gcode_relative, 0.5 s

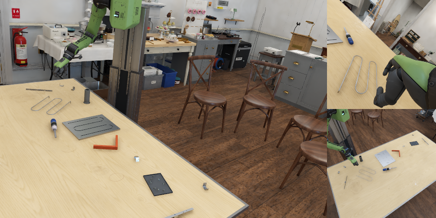R 368 -296 932, 6 -4 -100, 96 -26 7, 22, tips 16 21 106, 17 73 107, 6 44 75, -10 40 66. Base. Camera 2035 877 1657, -89 -22 -40, -30 94 15

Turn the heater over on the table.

G91 G1 X-0.4 Y0.5 Z-13.8 A0.0 B0.0 C0.0 S21.4
